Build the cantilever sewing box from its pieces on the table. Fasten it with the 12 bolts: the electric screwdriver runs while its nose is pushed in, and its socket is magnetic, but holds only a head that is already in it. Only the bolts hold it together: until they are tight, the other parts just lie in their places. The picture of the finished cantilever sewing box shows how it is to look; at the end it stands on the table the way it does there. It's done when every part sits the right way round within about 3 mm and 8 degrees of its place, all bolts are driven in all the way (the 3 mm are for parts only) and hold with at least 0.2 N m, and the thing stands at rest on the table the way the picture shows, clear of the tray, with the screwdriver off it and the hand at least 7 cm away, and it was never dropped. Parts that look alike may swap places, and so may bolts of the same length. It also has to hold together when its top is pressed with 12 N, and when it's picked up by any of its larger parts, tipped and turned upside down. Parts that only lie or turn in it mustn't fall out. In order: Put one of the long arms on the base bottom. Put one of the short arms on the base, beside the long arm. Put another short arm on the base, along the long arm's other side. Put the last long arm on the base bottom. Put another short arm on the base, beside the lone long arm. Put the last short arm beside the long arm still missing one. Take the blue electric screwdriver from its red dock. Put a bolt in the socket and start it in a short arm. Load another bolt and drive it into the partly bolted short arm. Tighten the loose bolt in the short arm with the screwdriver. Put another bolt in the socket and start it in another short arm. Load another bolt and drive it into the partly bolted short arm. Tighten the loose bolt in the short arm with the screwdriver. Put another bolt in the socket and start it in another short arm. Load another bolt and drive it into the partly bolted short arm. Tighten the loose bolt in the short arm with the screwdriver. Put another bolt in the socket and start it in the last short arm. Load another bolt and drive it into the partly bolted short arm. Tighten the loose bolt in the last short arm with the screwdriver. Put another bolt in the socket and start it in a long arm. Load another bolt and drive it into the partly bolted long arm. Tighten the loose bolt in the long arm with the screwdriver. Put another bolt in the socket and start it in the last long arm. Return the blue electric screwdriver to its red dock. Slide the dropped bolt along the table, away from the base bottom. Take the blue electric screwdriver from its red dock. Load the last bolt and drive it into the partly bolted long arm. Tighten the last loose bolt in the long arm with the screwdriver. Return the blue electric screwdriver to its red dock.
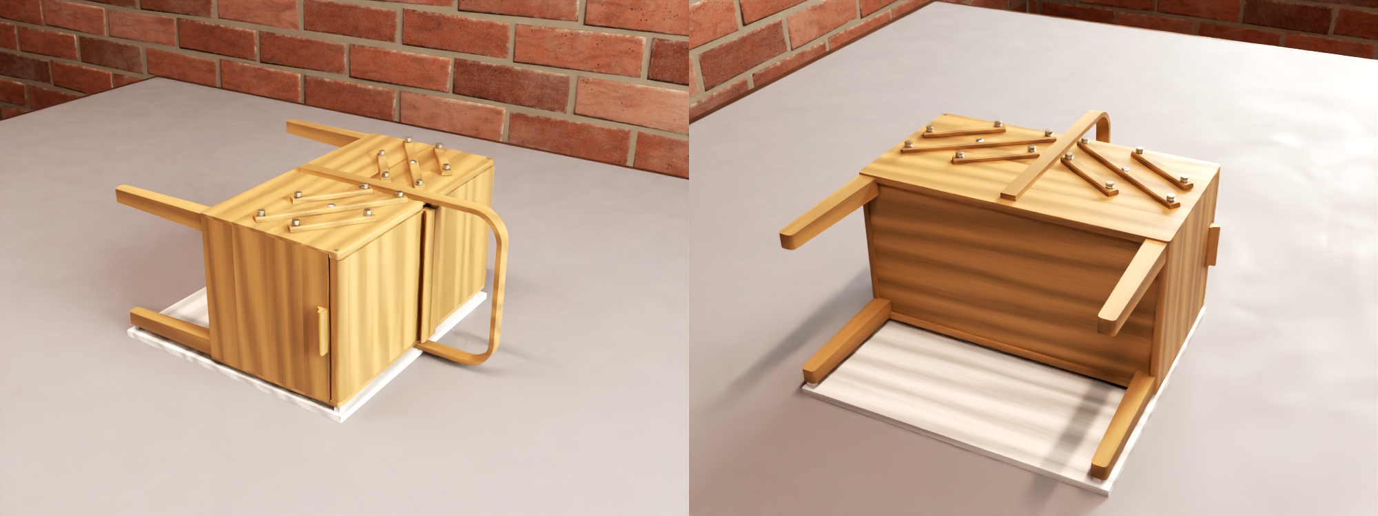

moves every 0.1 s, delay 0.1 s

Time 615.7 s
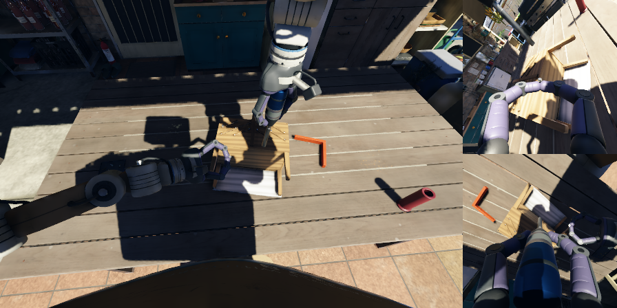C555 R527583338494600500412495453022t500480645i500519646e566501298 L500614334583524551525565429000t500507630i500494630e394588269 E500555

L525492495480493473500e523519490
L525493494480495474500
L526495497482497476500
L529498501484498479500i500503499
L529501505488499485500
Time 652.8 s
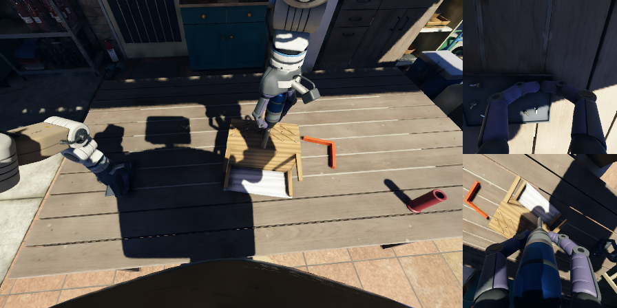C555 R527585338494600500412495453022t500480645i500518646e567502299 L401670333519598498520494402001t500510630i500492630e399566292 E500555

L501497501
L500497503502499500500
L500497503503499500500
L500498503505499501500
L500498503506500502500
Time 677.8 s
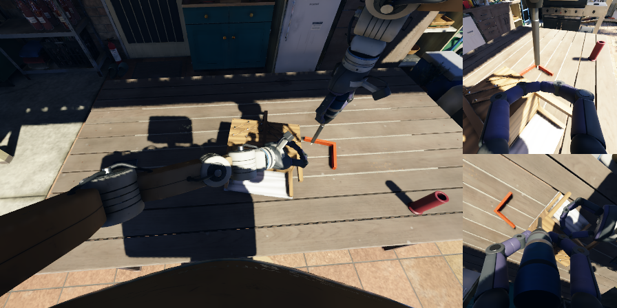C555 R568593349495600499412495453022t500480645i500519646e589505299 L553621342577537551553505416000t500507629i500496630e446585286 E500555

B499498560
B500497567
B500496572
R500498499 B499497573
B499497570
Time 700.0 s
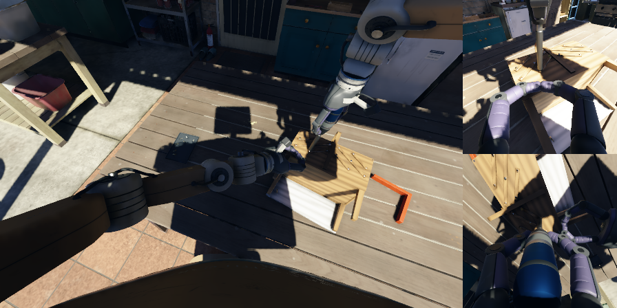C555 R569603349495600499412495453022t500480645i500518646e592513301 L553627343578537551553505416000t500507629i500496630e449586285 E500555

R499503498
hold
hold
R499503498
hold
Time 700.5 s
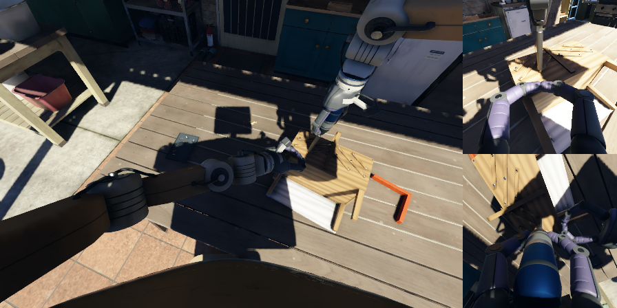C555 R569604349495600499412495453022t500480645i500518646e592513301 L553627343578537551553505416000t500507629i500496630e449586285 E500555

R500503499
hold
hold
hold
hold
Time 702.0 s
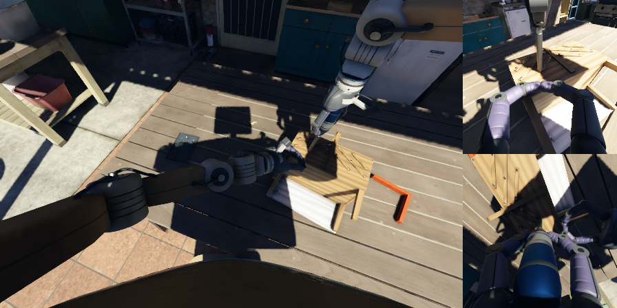C555 R569604349495600499412495452022t500480645i500518646e592513301 L553627343578537551553505416000t500507629i500496630e449586285 E500555

hold
R500500498
R500498498
R499498498
R499498498
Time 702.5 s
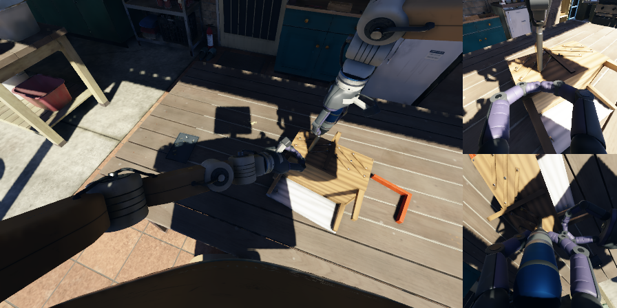C555 R569604349495600499412495452022t500480645i500519646e592513301 L553627343578537551553505416000t500507629i500496630e449586285 E500555

hold
hold
hold
hold
hold
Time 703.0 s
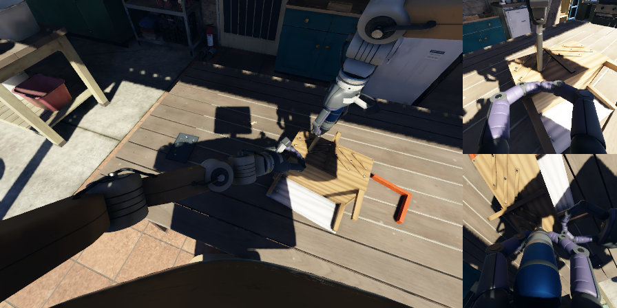C555 R569603349495600499412495453022t500480645i500518646e592513301 L553627343578537551553505416000t500507629i500496630e449586284 E500555

hold
hold
hold
hold
hold
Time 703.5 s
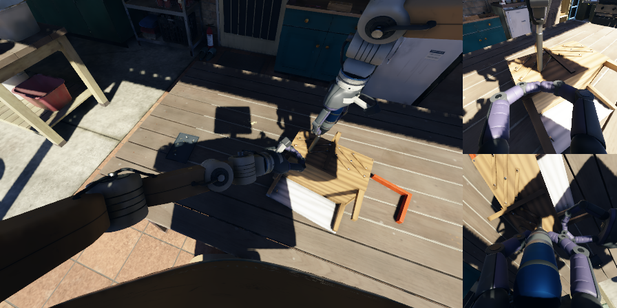C555 R569603349495600499412495453022t500480645i500518646e592513301 L553627343578537551553505416000t500507629i500496630e449586284 E500555

hold
hold
hold
hold
hold
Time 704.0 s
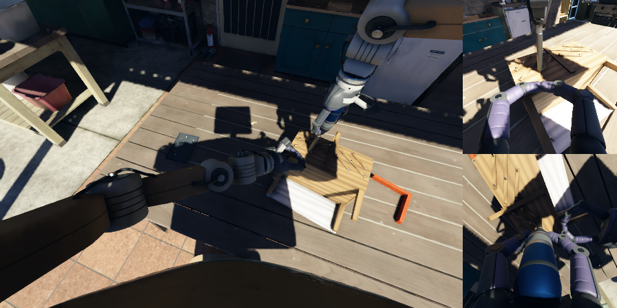C555 R569603349495600499412495453022t500480645i500518646e592513301 L553627343578537551553505416000t500507629i500496630e449586284 E500555

hold
hold
hold
hold
hold
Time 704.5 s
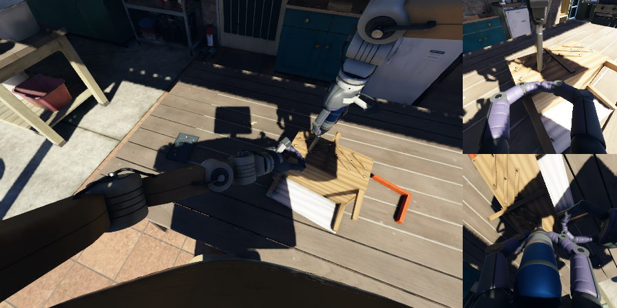C555 R569603349495600499412495453022t500480645i500518646e592513301 L553627343578537551553505416000t500507629i500496630e449586284 E500555

Le501493505
Le501490509
L496499498
L491499494
L486499491500502500500
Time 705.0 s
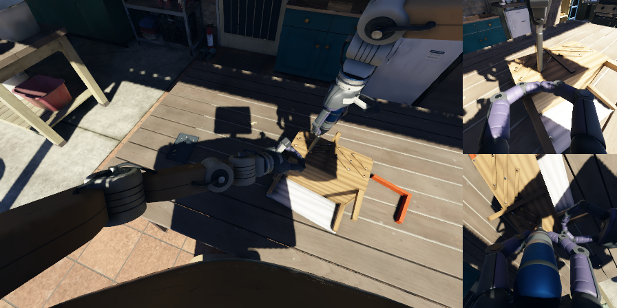C555 R569604349495600499412495453022t500480645i500518646e592513301 L552627342577537551554505416000t500507629i500496630e446584286 E500555

L482498490500503500500
R499496499 L483495494500506500500
R499492499 L488491500501510500500
R500488499 L495490505501512499500
R503484499 L499491505500510499500
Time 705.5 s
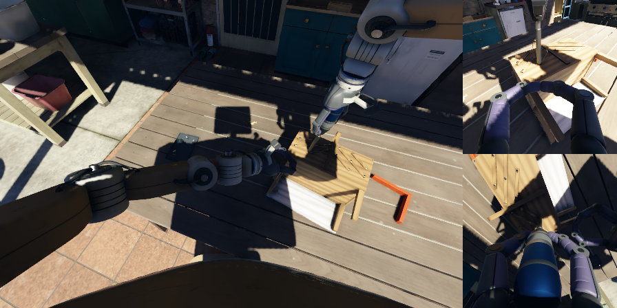C555 R569603348495600499412495453022t500480645i500519646e592513301 L546626340581537545546506412000t500507629i500496630e438584289 E500555

R510484499 L507494502500506500500
R521484500 L519497502500503500500
R528487501 L526498502
R529492502 L527498501
R522498501 L522497500
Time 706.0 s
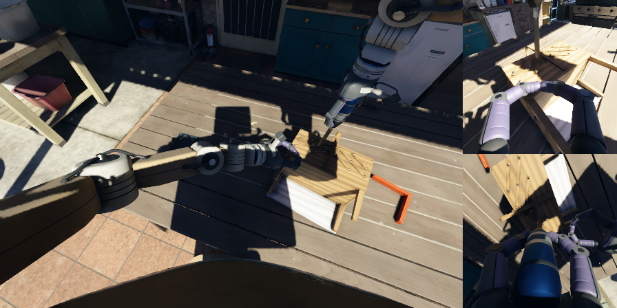C555 R578596350495600499412495453022t500480645i500518646e596509297 L554624342586536536537505407000t500507629i500496630e449579290 E500555

R511505499 L512497499e519491499
R502507498
R499503498 L498498499
hold
hold
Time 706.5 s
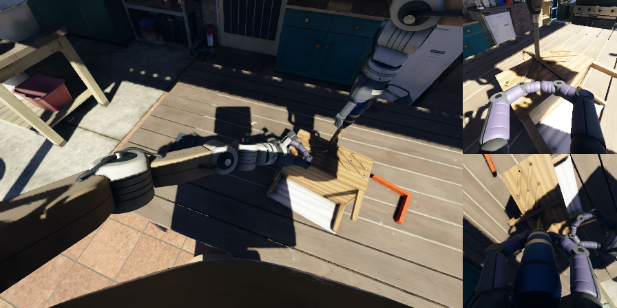C555 R583599350495600499412495453022t500480645i500518646e598511297 L559624343586536536537505407000t500507629i500496630e453577290 E500555

hold
hold
hold
hold
hold
hold
hold
hold
hold
hold
hold
hold
hold
hold
hold
hold
hold
hold
hold
hold
hold
hold
hold
hold
hold
hold
hold
hold
hold
hold
hold
hold
hold
hold
hold
Rt500521490
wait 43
R499498498
R499500497
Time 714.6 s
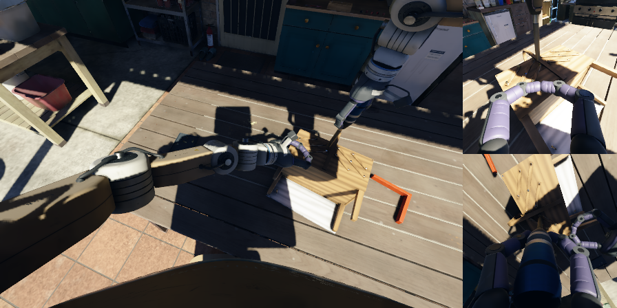C555 R583599350495600499412495453022t500480645i500518646e598511297 L559624343586536537537506407000t500507629i500496630e453577290 E500555

R499501497
R499501496
R499501496
R500502496
R500501497e500508503
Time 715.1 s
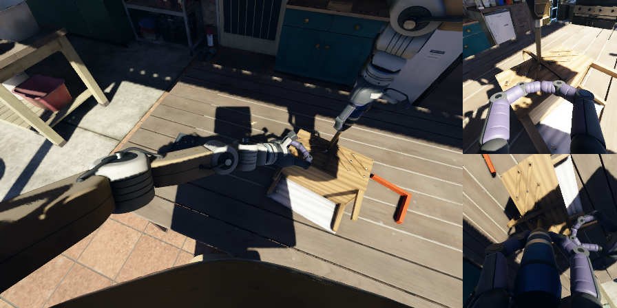C555 R583601349495600499412495453022t500480645i500518646e599511297 L559624343586536537537506407000t500507629i500496630e453577290 E500555

hold
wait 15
R498497498
hold
R498497499
hold
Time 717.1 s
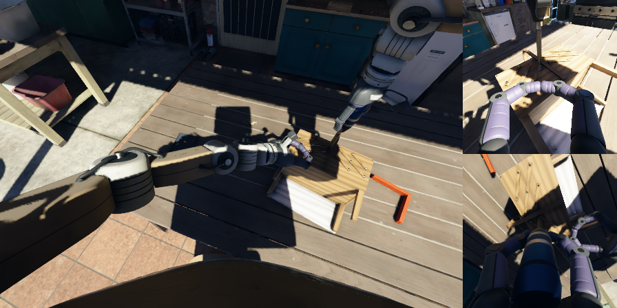C555 R583601349495600499412495453022t500480645i500518646e599513298 L559624343586536537537506407000t500507629i500496630e453577290 E500555

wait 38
R499498498
R499500498
R499501498
R499501498
R499500499
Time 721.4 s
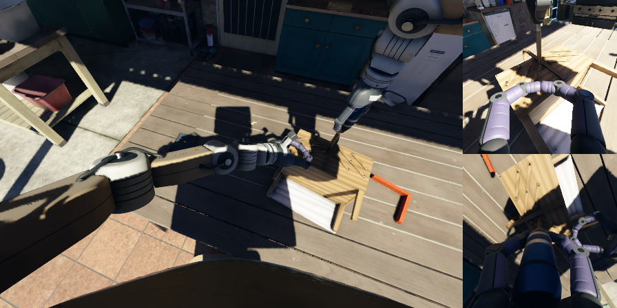C555 R583602349495600499412495453022t500480645i500518646e599514298 L559624343586536537537505407000t500507629i500496630e453577290 E500555

R499501499
R499503498
R499504498
hold
R499503498
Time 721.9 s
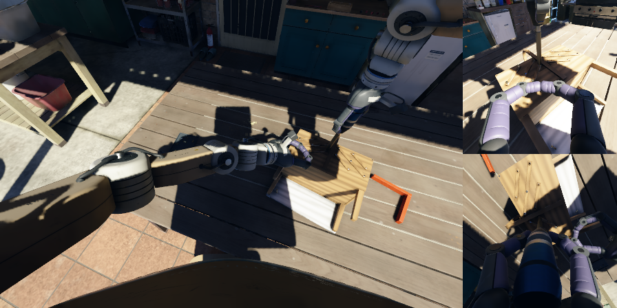C555 R583603349495600499412495453022t500480645i500518646e599514298 L559624343586536537537506407000t500507629i500496630e454577290 E500555

R499502498
R499502498
R499503498
hold
R499503498
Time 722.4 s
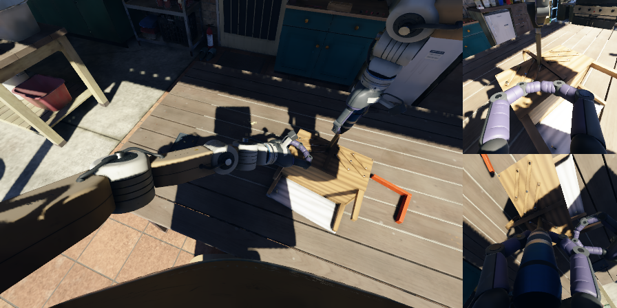C555 R583604349495600499412495453022t500480645i500518646e600515298 L559624343586536537537506407000t500507629i500496630e454577290 E500555

hold
hold
hold
hold
hold
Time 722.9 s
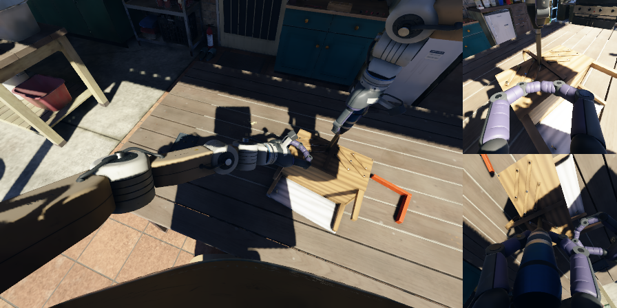C555 R583604349495600499412495453022t500480645i500518646e600515299 L559624343586536537537506407000t500507629i500496630e454577290 E500555

hold
R499502498
hold
hold
hold
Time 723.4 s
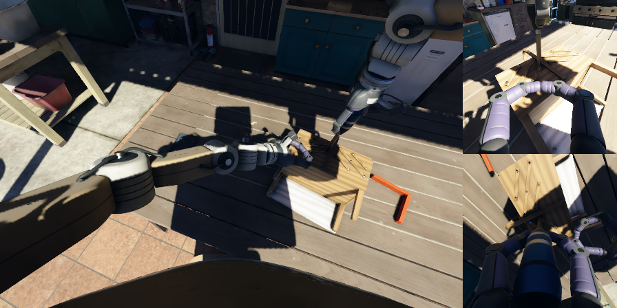C555 R583604349495600499412495453022t500480645i500518646e600515299 L559624343586536537537506407000t500507629i500496630e454577290 E500555

hold
hold
hold
hold
hold
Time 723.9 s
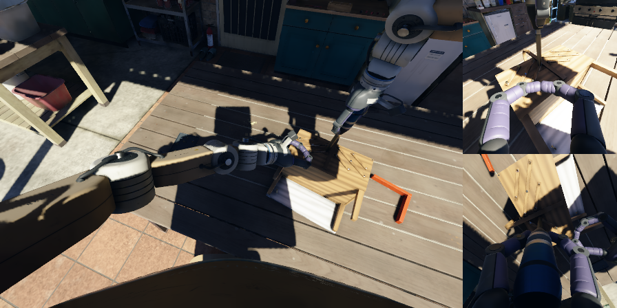C555 R583604349495600499412495452022t500480645i500518646e600515299 L559624343586536537537506407000t500507629i500496630e454577290 E500555

R499500498
R499498498
R499498498
R499498498
hold
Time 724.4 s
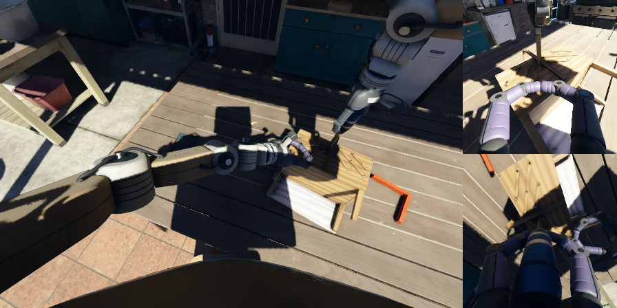C555 R583604349495600499412495453022t500480645i500518646e600514298 L559624343586536537537506407000t500507629i500496630e454577290 E500555

hold
hold
hold
hold
hold
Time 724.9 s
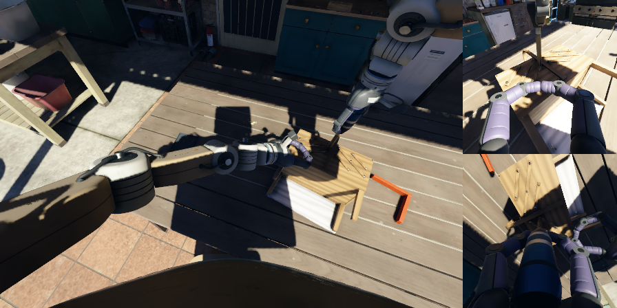C555 R583604349495600499412495453022t500479645i500518646e600514298 L559624343586536537537506407000t500507629i500496630e454577290 E500555

hold
hold
hold
hold
R499499498
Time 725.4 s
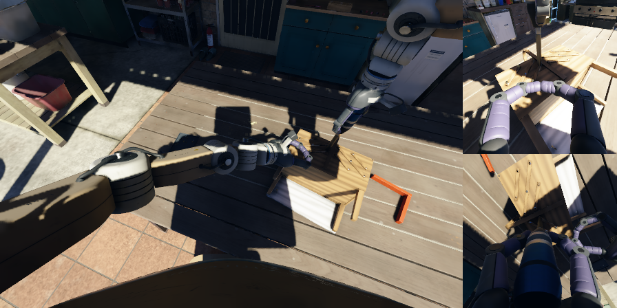C555 R583604349495600499412495453022t500479645i500518646e600514298 L559624343586536537537506407000t500507629i500496630e454577290 E500555

hold
hold
hold
hold
hold
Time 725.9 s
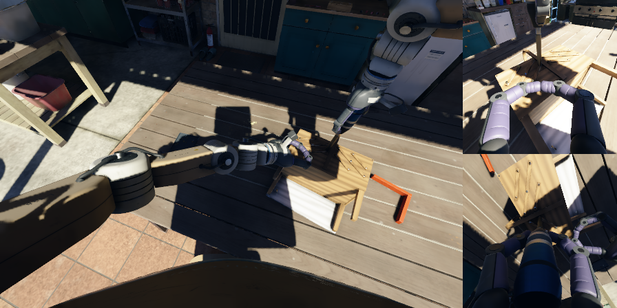C555 R583604349495600499412495453022t500479645i500518646e600514298 L559624343586536537537506407000t500507629i500496630e454577290 E500555

hold
hold
hold
hold
hold
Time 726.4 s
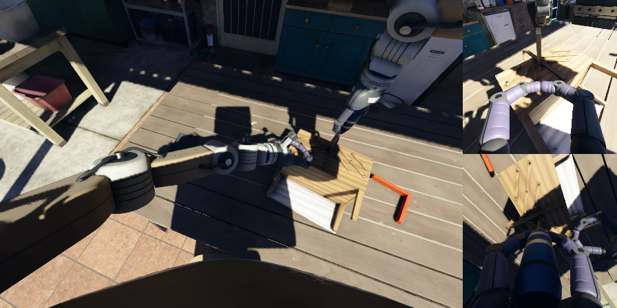C555 R583604349495600499412495453022t500479645i500518646e600514298 L559624343586536537537506407000t500507629i500496630e454577290 E500555

hold
hold
hold
hold
hold
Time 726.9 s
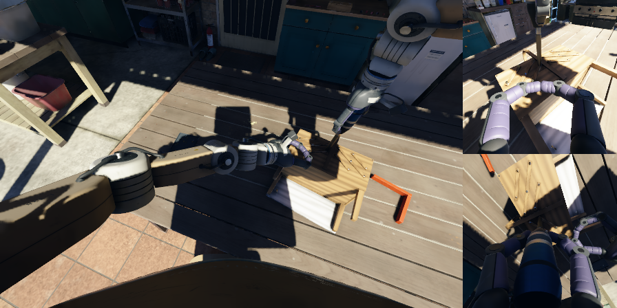C555 R583604349495600499412495453022t500479645i500518646e600514298 L559624343586536537537506407000t500507629i500496630e454577290 E500555

hold
hold
hold
hold
hold
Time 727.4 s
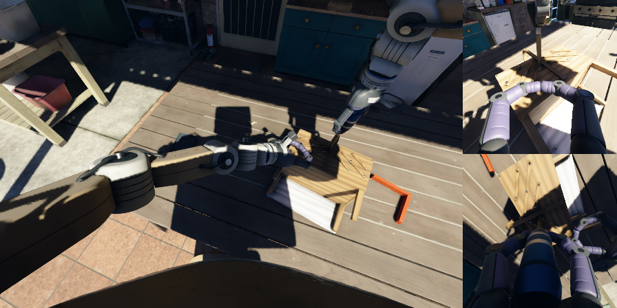C555 R583604349495600499412495453022t500479645i500518646e600514298 L559624343586536537537506407000t500507629i500496630e454577290 E500555

hold
hold
hold
hold
hold
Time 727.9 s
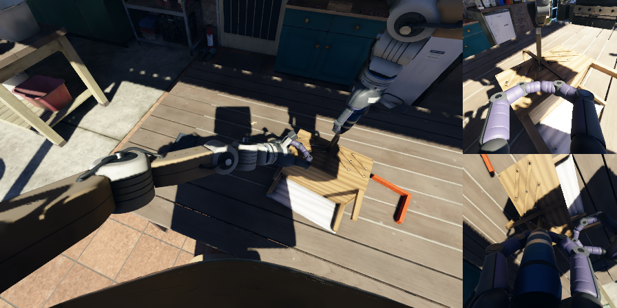C555 R583604349495600499412495453022t500479645i500518646e600514298 L559624343586536537537506407000t500507629i500496630e454577290 E500555

hold
R499497498 L495496497
R499493498 L489492495
R499488498 L478488493501500501500
R498481498 L468484489502501501500e459499510
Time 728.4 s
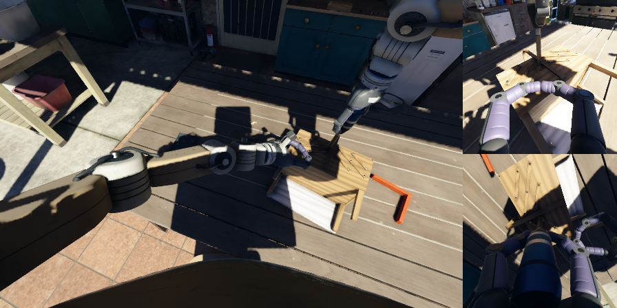C555 R583603349495600499412495453022t500479645i500519646e599514298 L557623342586536537537506407000t500507629i500496630e450578291 E500555

R498477498 L458485488506504505500
R498475498 L453489489511507510500
R499472498 L450494492516510515500
R499471498 L449498495519513518500e459473513
R499474498 L448499497521516519500
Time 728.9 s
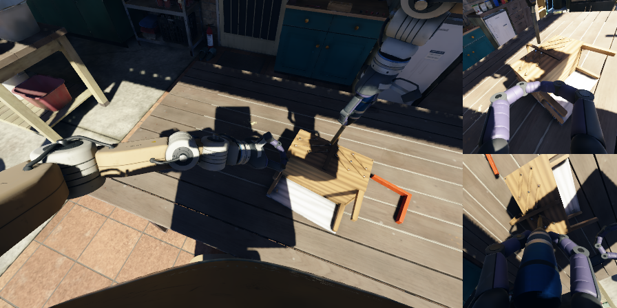C555 R583593349495600499412495453022t500479645i500519646e599508296 L537617338583543536528524407000t500507629i500496630e426574296 E500555

R499480499 L448500497520517520500
R499486499 L449499497519518520500e470466506
R499493498 L449499498519519520500
L449500498518519519500
R499498498 L449500498517521519500e476468500
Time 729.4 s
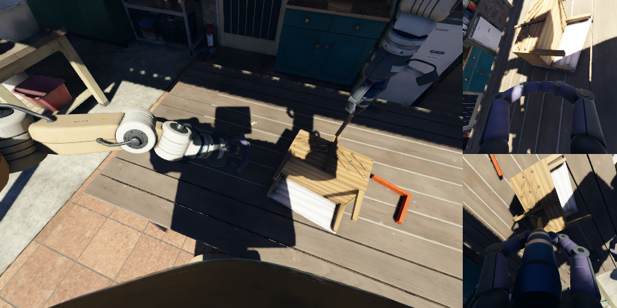C555 R584584349495600499412495453022t500479645i500519646e597504295 L511616337575558531487559420000t500507629i500496630e408558300 E500555

L449499498517522519500t500498499i500504498
L450499498516522519500t500500499i500500499
L449499498515524519500t500502500i500496500
L450499497514524518500t500503500i500495500e485472494
L449500497513525518500t500503501i500495501
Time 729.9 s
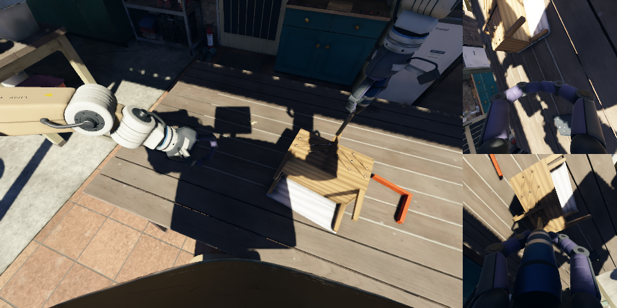C555 R584584349495600499412495453022t500479645i500519646e597504295 L487615335564573524441566454000t500507629i500495630e395543297 E500555

L450501497512525518500
L449502497511527518500
L449501496510527517500
L449500496509528516500t500501500i500499500
L450500496508528516500e494481494
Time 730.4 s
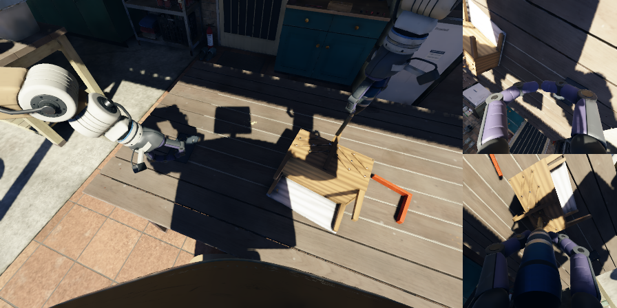C555 R584584349495600499412495453022t500479645i500519646e597504295 L462616332548586515413549502004t500510630i500490631e386532292 E500555

L450500497506529516500
L450499498505529516500
L449500498504529515500t500501500i500499500
L451499498504529514500e496496494
L451500498503529514500e496501495
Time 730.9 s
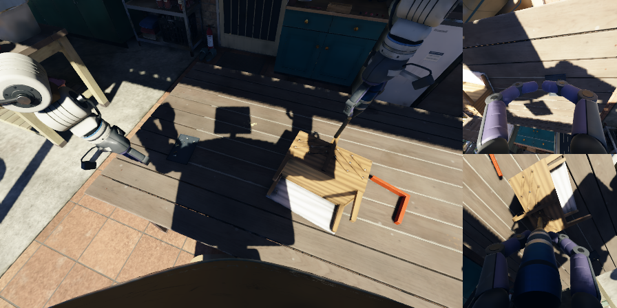C555 R584587349495600499412495453022t500479645i500519646e598505295 L436620329529596505418522552005t500511630i500489631e382526287 E500555

L450500497501530514500
L454498498500529512500i500499500e500498500
L456499497499527512500e500502500
L462499497498523510500
L473498498498517507500
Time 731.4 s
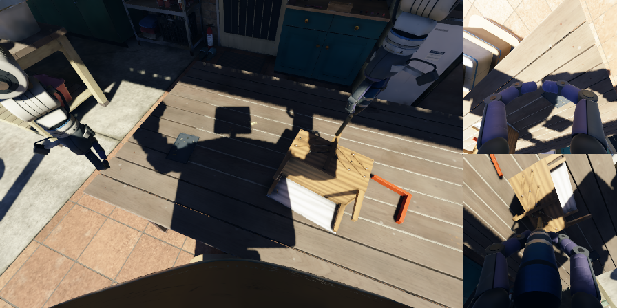C555 R584584349495600499412495453022t500479645i500519646e597504295 L408619326506600497456506590007t500512630i500488631e379524284 E500555

L484497499499511505500
hold
L499499499
hold
hold
